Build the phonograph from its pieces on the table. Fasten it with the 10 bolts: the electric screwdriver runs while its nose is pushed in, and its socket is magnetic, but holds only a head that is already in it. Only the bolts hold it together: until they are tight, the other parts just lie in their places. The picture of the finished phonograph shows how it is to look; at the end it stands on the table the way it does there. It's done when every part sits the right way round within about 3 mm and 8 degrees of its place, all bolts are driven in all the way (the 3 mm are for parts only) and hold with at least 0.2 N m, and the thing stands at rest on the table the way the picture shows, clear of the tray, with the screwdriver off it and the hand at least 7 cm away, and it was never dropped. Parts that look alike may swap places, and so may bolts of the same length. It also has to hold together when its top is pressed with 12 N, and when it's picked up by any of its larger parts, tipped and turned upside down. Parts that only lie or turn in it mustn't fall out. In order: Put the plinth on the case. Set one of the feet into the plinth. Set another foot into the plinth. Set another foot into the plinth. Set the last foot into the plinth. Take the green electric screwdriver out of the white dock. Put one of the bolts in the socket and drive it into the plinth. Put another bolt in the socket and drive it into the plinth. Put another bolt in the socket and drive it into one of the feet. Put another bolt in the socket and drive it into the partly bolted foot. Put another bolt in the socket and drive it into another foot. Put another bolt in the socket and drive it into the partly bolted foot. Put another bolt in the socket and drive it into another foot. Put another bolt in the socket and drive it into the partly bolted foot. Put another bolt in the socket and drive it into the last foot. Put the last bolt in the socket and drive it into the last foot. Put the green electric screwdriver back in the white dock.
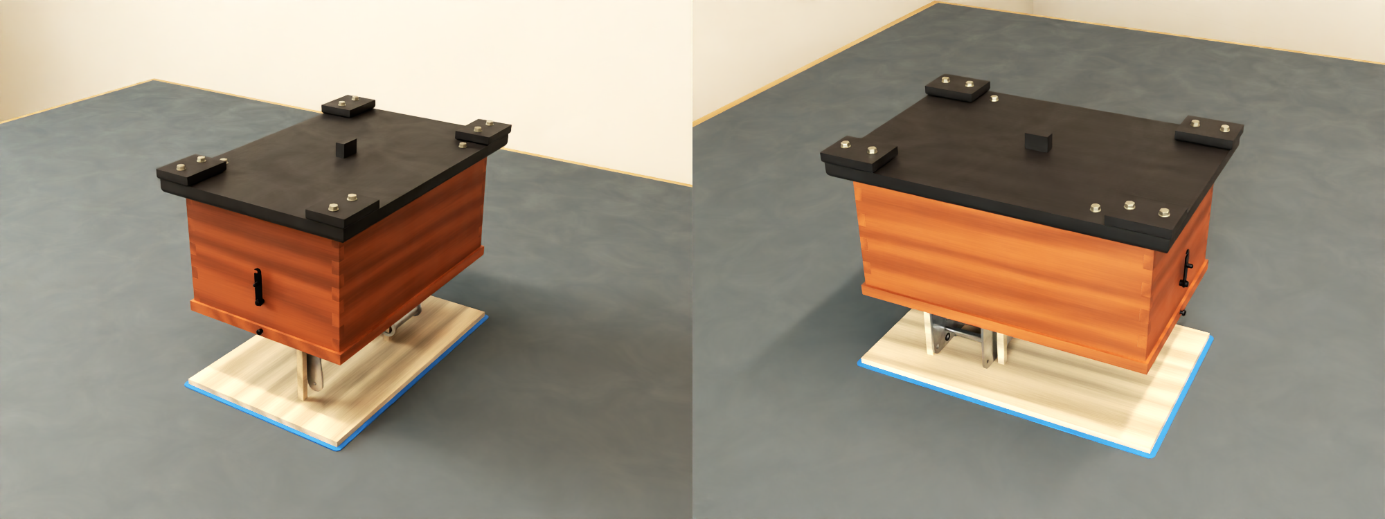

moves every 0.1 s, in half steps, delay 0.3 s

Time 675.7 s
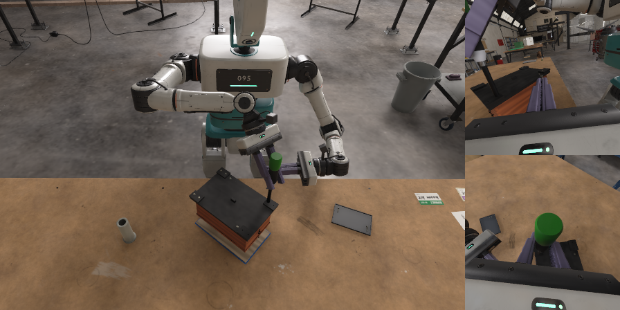C545 R533671386538575446418501443029e434625435 L528694420401511498498501600002e609707493

hold
hold
R500512500
hold
hold
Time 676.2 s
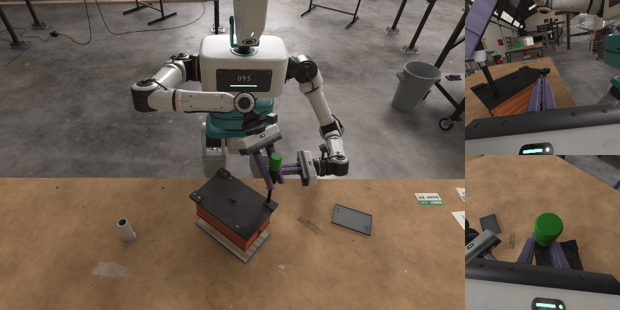C545 R533671386538575446418501443029e433625435 L528694420401511498498501600002e609707493

hold
R498512499
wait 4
R499514497
hold
hold
hold
R500514500
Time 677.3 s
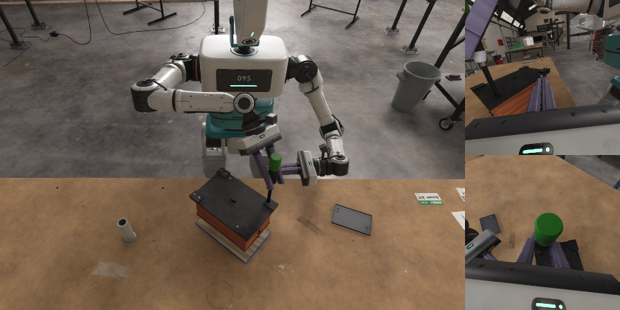C545 R533671386538575446418501443029e433625435 L528694421401511498498501600002e609707493

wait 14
R500510500
R500502500
R499494502
R499482504
R500468506
